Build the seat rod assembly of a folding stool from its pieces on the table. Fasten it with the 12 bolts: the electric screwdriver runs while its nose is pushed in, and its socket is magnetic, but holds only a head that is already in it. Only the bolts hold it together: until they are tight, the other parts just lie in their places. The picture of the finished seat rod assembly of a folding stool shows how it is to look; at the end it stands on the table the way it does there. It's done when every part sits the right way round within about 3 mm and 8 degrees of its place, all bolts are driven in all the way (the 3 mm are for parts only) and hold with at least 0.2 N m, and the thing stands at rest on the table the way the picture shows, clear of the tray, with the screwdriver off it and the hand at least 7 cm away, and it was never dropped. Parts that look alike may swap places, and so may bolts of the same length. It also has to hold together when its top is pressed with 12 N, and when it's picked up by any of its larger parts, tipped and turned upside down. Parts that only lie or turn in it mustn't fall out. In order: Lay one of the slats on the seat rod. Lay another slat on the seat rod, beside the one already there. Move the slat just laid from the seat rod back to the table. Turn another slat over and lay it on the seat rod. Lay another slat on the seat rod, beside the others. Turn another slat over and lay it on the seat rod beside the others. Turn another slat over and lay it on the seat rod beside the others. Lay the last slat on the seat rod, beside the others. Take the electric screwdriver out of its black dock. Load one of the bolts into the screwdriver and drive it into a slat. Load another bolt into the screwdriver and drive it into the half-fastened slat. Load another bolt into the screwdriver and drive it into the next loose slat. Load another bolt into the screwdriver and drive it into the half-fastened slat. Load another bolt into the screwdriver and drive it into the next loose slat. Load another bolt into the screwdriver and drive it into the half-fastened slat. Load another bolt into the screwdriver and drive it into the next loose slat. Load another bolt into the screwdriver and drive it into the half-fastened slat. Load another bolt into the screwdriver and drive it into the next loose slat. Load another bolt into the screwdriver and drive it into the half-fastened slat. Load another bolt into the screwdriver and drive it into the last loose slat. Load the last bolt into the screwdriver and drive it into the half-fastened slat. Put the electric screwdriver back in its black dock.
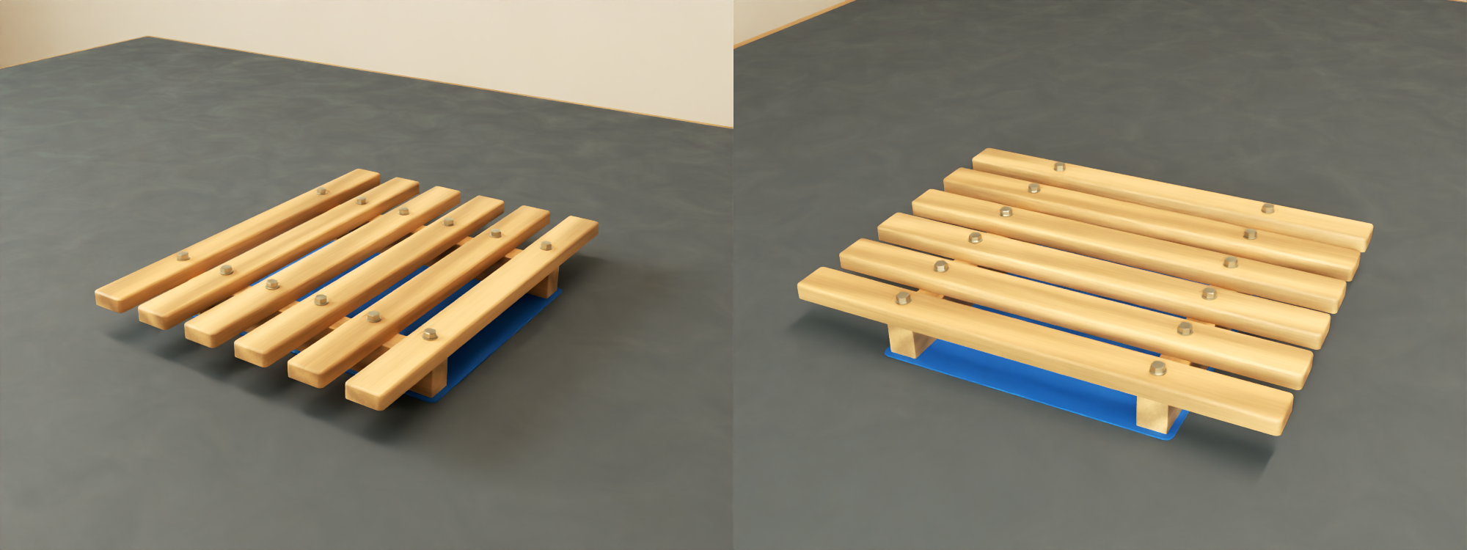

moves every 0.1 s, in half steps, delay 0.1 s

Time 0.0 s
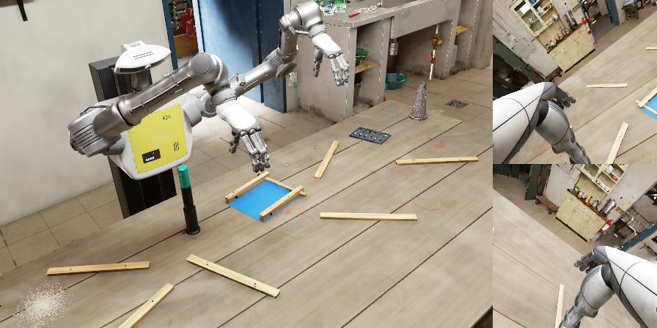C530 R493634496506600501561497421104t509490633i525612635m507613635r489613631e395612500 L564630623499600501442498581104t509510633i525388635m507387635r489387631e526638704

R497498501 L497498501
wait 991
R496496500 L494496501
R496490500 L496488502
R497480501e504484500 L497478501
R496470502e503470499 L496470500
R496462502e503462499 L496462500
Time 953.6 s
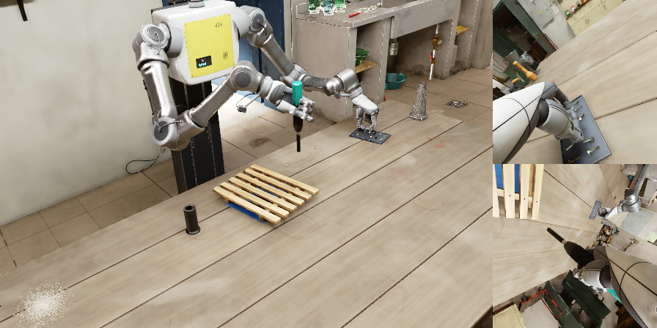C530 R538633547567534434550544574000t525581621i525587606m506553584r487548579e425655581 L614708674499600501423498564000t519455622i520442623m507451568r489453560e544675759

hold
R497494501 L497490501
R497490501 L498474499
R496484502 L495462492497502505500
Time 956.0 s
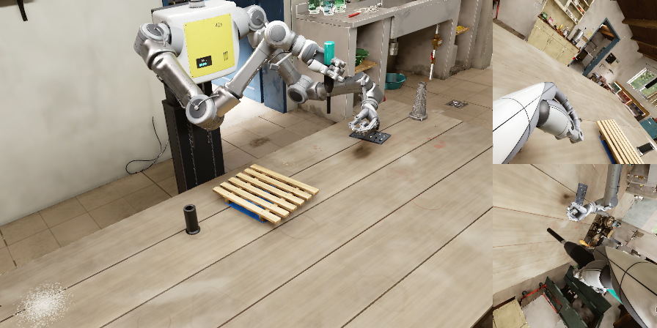C530 R565610568562534429556544570000t525581621i525587606m506552584r488548579e455639585 L588684619417527452448491585000t519455622i520443623m507451567r489453560e549677724

R529488528 L472482447477506528500t500493497
R531492529503502499500e520470499 L472484447477504528500t500493497
R532492528e515466495 L471484446476504530500t500493497
R529496526 L470484447477506528500t500493497
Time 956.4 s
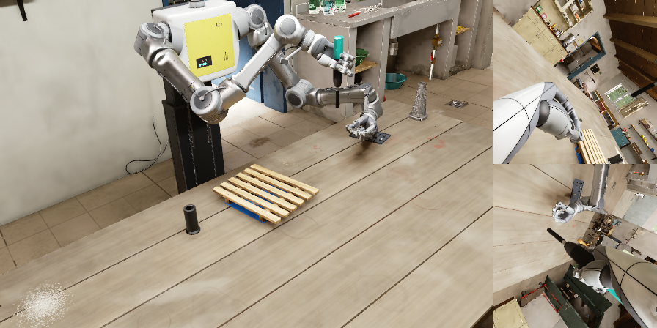C530 R572609574561535428557544569000t525581621i525587606m506552584r488548579e459633585 L581680606412500453453496588000t519455622i520443623m507451567r489453560e546678712

R526498526e516474498 L470484450478506526500t500493497
R524498525e512472493 L475484458482504524500t500493497
R522498521e513476499 L480488468486502517500t500493497
R518498521e510478499 L487490480492500509500t500493497
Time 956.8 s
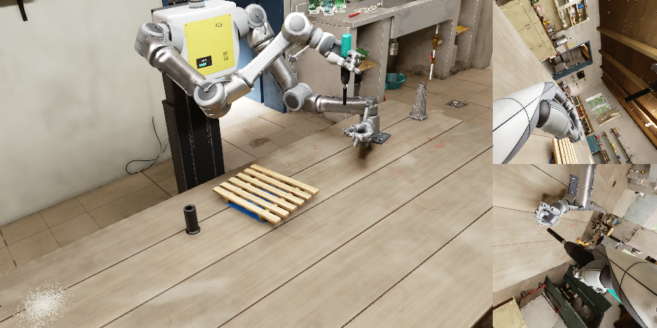C530 R578609578561535428557544569000t525581621i525587606m506552584r488548579e463627584 L576677597412478458457500590000t519455622i520443623m507451567r489453560e543677700

R512502518e505480496 L493494493498500503500t500493497i501507496
R506506509 Lt500493497
R500506504 Lt500493497
R496506502 L497498501500500500500t500493497
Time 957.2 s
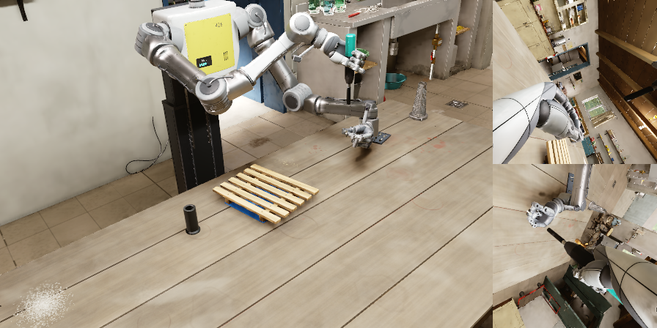C530 R582610581561534428557544569000t525581621i525587606m506552584r488548579e464624584 L575676594413472459457501590000t519455622i520443623m507451567r489453560e542676697

Lt500493497
Lt500493497
Lt500493497
Lt500493497
Lt500493497
Lt500493497
Lt500493497
Lt500493497
Lt500493497
Lt500493497
Lt500493497
Lt500493497
Lt500493497
Lt500493497
Lt500493497
Lt500493497
Lt500493497
Lt500493497
Lt500493497
Lt499493497
Lt499493497
Lt499493497
Lt499493497
Lt499493497
Lt499493497
Lt499493497
Lt499493497
Lt499493497
Lt499493497
Lt499493497
Lt499493497
Lt499493497
Lt499493497
Lt499493497
Lt499493497
Lt499493497
Lt499493497
Lt499493497
Lt499493497
Lt499493497
Lt499493497
Lt499493497
R496502502 Lt499493497
R496516502 Lt499493497
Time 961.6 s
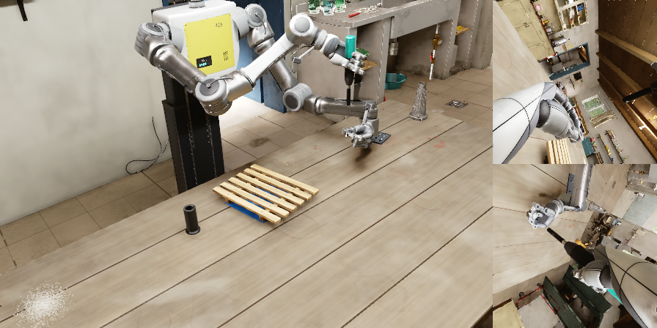C530 R582611581561534429557544570000t525581621i525587606m506552584r488548579e464624584 L575676594413472459457501590000t519455622i520443623m507451567r489453560e542676697

R496532502 Lt499493497
R496546500 Lt499493497
R494554498 Lt499493497
R494556501 Lt499493497
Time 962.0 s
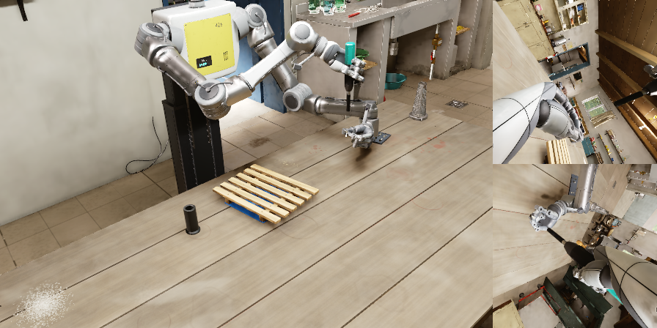C530 R582618582561535429557544570000t525581621i525587606m506552584r488548579e462629585 L575676594413472459457501590000t519455622i520443623m507451567r489453560e542676697

R496550502 Lt499493497
R496538502 Lt499493497
R496522502 Lt499493497
R496508502 Lt499493497
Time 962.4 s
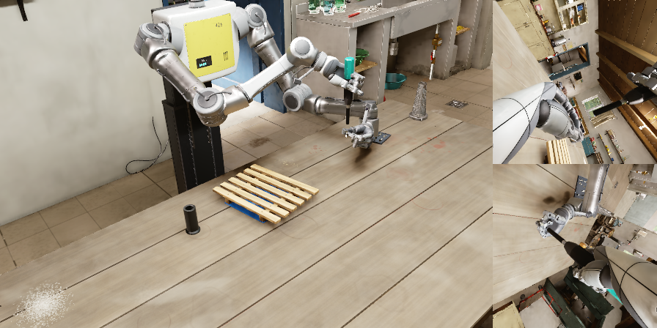C530 R582629582561534429557544570000t525581621i525587606m506552584r488548579e460636587 L575676594413472459457501590000t519455622i520443623m507451567r489453560e542676697

Lt499493497
Lt499493497
R496496500 Lt499493497
Lt499493497
Lt499493497
Lt499493497
Lt499493497
R496496502 Lt499493497
Lt499493497
Lt499493497
Lt499493497
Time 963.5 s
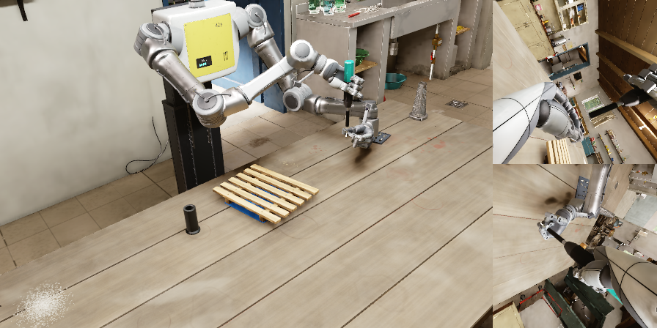C530 R582631582561534429557544570000t525581621i525587606m506552584r488548579e459637587 L575676594413472459457501590000t519455622i520443623m507451567r489453560e542676697

Lt498493497
Lt498493497
Lt498493497
Lt498493497
Lt498493497
Lt498493497
Lt498493497
Lt498493497
Lt498493497
Lt498493497
Lt498493497
Lt498493497
Lt498493497
Lt498493497
Lt498493497
Lt498493497
Lt498493497
Lt498493497
Lt498493497
Lt498493497
Lt498493497
Lt498493497
Lt498493497
Lt498493497
Lt498493497
Lt498493497
Lt498493497
Lt498493497
Lt498493497
Lt498493497
Lt498493497
Lt498493497
Lt498493497
Lt498493497
Lt498493497
Lt498493497
Lt498493497
Lt498493497
Lt498493497
Lt498493497
Lt498493497
Lt498493497
Lt498493497
Lt498493497
Lt497493497
Lt497493497
Lt497493497
Lt497493497
Lt497493497
Lt497493497
Lt497493497
Lt497493497
Lt497493497
Lt497493497
Lt497493497
Lt497493497
Lt497493497
Lt497493497
Lt497493497
Lt497493497
Lt497493497
Lt497493497
Lt497493497
Lt497493497
Lt497493497
Lt497493497
Lt497493497
R496500500500496500500 Lt497493497
R497506498501494503500 Lt497493497i502507495
R498508496501494503500 Lt497493497
R500508496502494501500 Lt497493497
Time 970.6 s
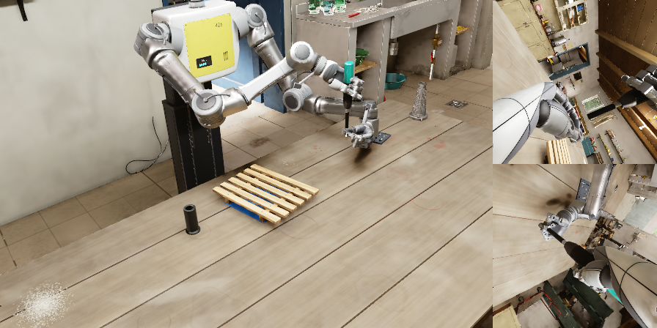C530 R582632581563535430554544571000t525581621i525587606m506552584r488548579e459636586 L575676594413472459457501590000t519455622i520443623m507451567r489453560e542676697

R501508498502494501500 Lt497494497
R500508500502494501500 Lt497494497
R499504502502496501500 Lt497494497
R497504501 Lt497493497
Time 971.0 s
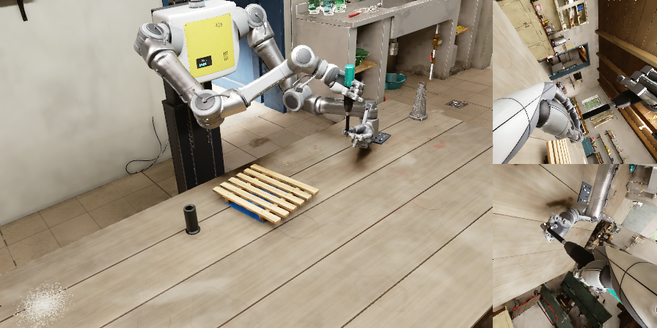C530 R583635581565535433551545573000t525581621i525587606m506552584r488548579e458636585 L575676594413472459457501590000t519455621i521443622m507451567r489453560e542676697

R499502502502498501500 Lt497493497
R501500503 Lt497493497i500507496
R501500506m500499495 Lt497493497
R500498507 Lt497493497
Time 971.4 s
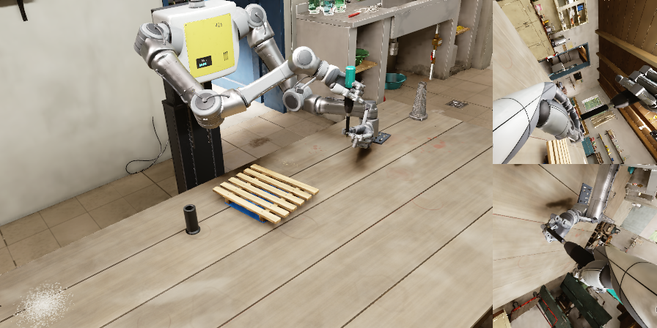C530 R584636581566536434550545574000t525581621i525587606m506552584r488548579e458636585 L575676594413472459457501590000t519456621i520443622m507451567r489453560e542676697

R497498508 Lt497493497
R494496506 Lt497493497
R491498503 Lt497493497
R490498501 Lt497493497
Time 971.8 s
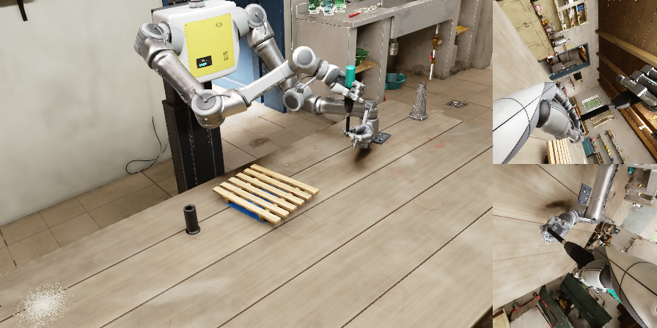C530 R584636582566536434550544574000t525581621i525587606m506552583r488548579e458637586 L575676594413472459457501590000t519456621i520443622m507451567r489453560e542676697

R491498499 Lt497493497
R493498496 Lt497493497
R496496495 Lt497493497
R498496496 L496498502t497493497
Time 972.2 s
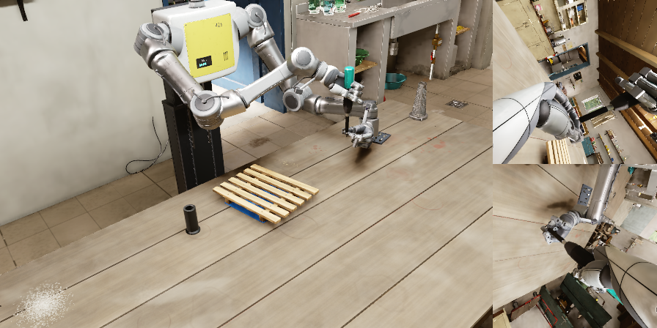C530 R583636582566536434550544574000t525581621i525587606m506552583r488548579e457637586 L575675594413472459457501590000t519456621i520443622m507451567r489453560e542676697

R501496498 Lt497493497
Lt497493497
R501496503 Lt497493497
R500494504 Lt497493497
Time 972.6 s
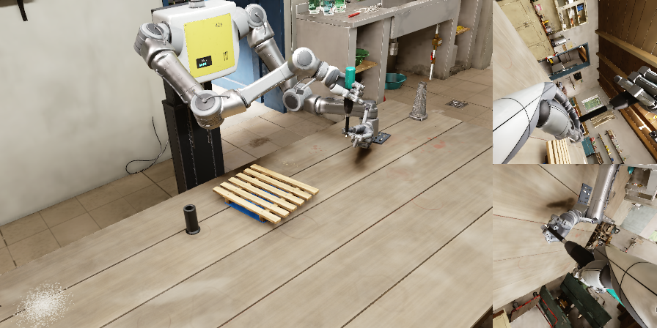C530 R584637581566536434550544574000t525581621i525587606m506552583r488548579e458637586 L575676594413472459457501590000t519456621i520443622m507451567r489453560e542676697

R497494505 Lt497493497
R494496506 Lt497493497
R493496503500498500500 Lt497493497
R496496500500494500500 Lt497493497
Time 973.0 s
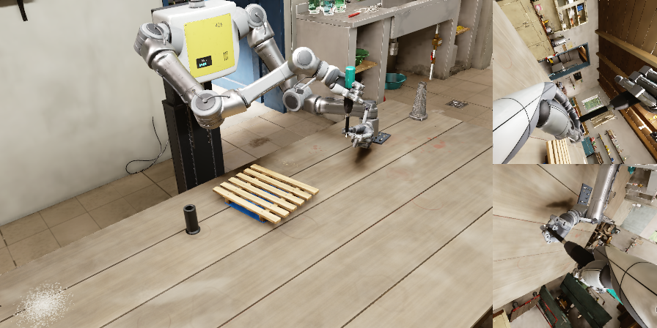C530 R584636582566535434550545574000t525581621i525587606m506552583r488548579e458637586 L575676594413472459457501590000t519456621i520443622m507451567r489453560e542676697

R498496499502488501500 Lt497493497
R500496500502486501500 Lt497493497
R502496501502486501500 Lt497493497
R503496502503488499500 Lt497493497
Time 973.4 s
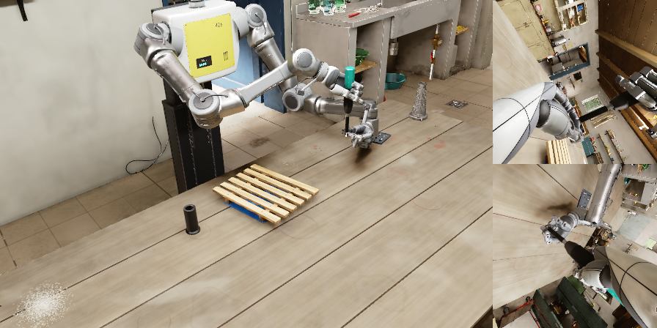C530 R585636582571535439544545578000t525581621i525587606m506552583r488548579e457635584 L575676594413472459457501590000t519456622i520443622m507451567r489453560e542676697

R497496501500500500500 Lt497493497
R490496501500514500500 Lt497493497
R487496499500522500500 Lt497493497
R485496497502526501500 Lt497493497
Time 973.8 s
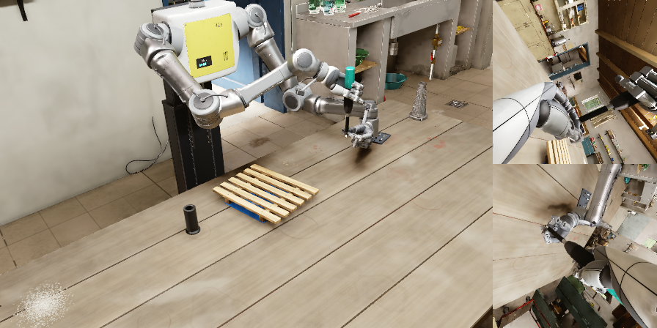C530 R584637582569535437547544576000t525581621i525587606m506552583r488548579e457635584 L575676594413472459457501590000t519456621i520443622m507451567r489453560e542676697

R486496496502526501500e513502513 Lt497493497
R489496498500524500500e511490502 Lt497493497
R494496501499508502500 Lt497493497
R499496502499492502500i499492498 Lt497493497
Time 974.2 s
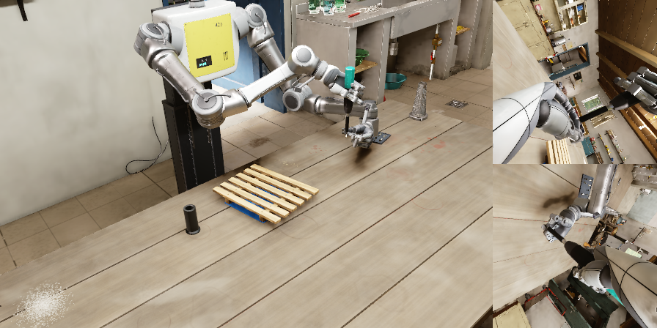C530 R582637581557535426559544567000t525581621i525587606m506552583r488548579e459637586 L575676594413472459457501590000t519456621i520443622m507451567r489453560e542676697

R499494502500490500500 Lt497493497
R497496501 Lt497493497
Ri500492498 Lt496493497
Lt496493497
Lt496493497
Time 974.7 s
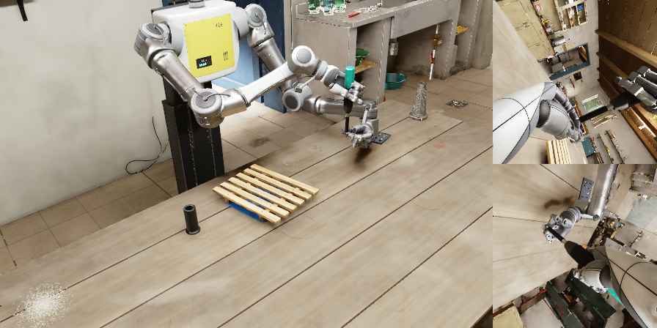C530 R583636581561535429556545570000t525581621i525586605m506552583r488548579e458635585 L575676594413472459457501590000t519456621i520443622m507451567r489453560e542676697

Lt496493497
Lt496493497
Lt496493497
Lt496493497
Lt496493497
Lt496493497
Lt496493497
Lt496493497
Lt496493497
Lt496493497
Lt496493497
Lt496493497
Lt496493497
Lt496493497
Lt496493497
Lt496493497
Lt496493497
Lt496493497
Lt496493497
Lt496493497
Lt496493497
Lt496493497
Lt496493497
Lt496493497
Lt496493497
Lt496493497
Lt496493497
Lt496493497
Lt496493497
Lt496493497
Lt496493497
Lt496493497
Lt496493497
Lt496493497
Lt496493497
Lt496493497
Lt496493497
Lt496493497
Lt496493497
Lt496493497
Lt496493497
Lt496493497
Lt496493497
Lt496493497
Lt496493497
Lt496493497
Lt496493497
Lt496493497
Lt496493497
Lt496493497
Lt496493497
Lt496493497
Lt496493497
Lt496493497
Lt496493497
Lt496493497
Lt496493497
Lt496493497
Lt496493497
Lt496493497
Lt496493497
Lt496493497
Lt496493497
Lt496493497
Lt496493497
Lt496493497
Lt496493497
Lt496493497
Lt496493497
Lt496493497
Lt496493497
Lt496493497
Lt496493497
Lt496493497
Lt496493497
Lt496493497
Lt496493497
Lt496493497
Lt496493497
Lt496493497
Lt496493497
Lt496493497
Lt496493497
Lt496493497
Lt496493497
Lt496493497
Lt496493497
Lt496493497
Lt496493497
Lt496493497
Lt496493497
Lt496493497
Lt496493497
Lt496493497
Lt496493497
Lt496493497
Lt496493497
Lt496493497
Lt496493497
Lt496493497
Lt496493497
Lt496493497
Lt496493497
Lt496494497i501506497
L497500501t499498499i501502499
Lt500501500i500499500
L496500502
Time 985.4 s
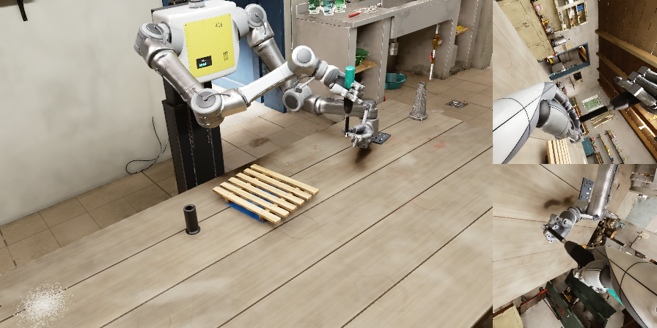C530 R583636581561535429556545570000t525581621i525586605m506552583r488548579e458635585 L575676594413472459457501590000t519456622i520443622m507451567r489453560e542676697

L496500502
L499502502
L502502504t500502500i500499500
Lt499506500i499494500m500500501r500501501
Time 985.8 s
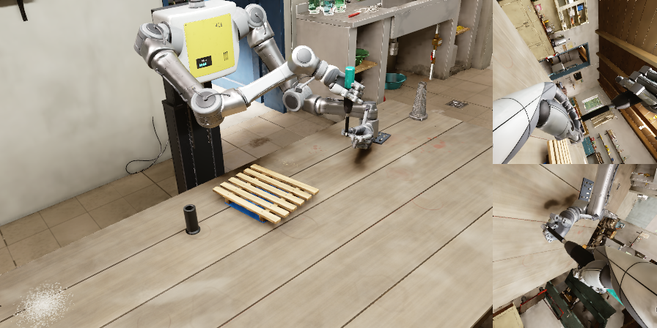C530 R583636581561535429556545570000t525581621i525586605m506552583r488548579e458635585 L575677594413472459457501590000t519456622i520441623m507451567r489453560e542676697

Lt499507500i499493500m500501505r500502505
Lt499506501i499495501m500501506r500503507
Lm500500506r500503507
Lm500500504r500501506
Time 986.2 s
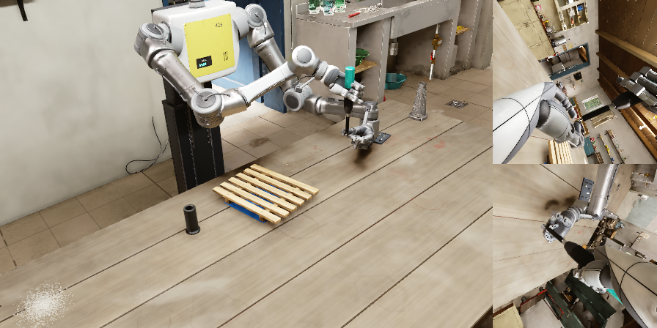C530 R583636581561535429556545570000t525581621i525586605m506552583r488548579e458635585 L576677594413472459457501590003t517463622i519435623m507452572r489455564e543676697

Lr500500504
Lm500500502
Lm500500502
Lm500500502r500500501
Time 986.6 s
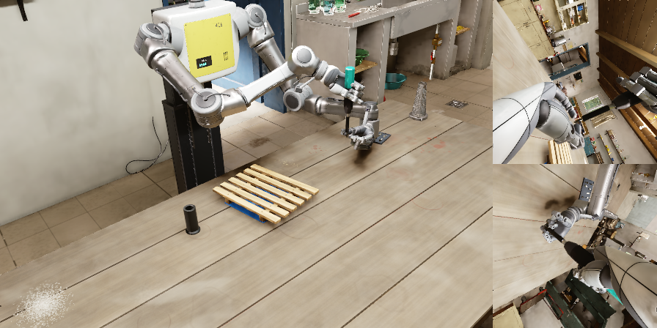C530 R583636581561535429556545570000t525581621i525586605m506552583r488548579e458635585 L576677594413472459457501590005t517464622i518434624m507453575r489456570e543676697

Lm500500502
Lm500500502
Lm500500502
Lm500500502
Lm500500502
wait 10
R491494499 L506500506
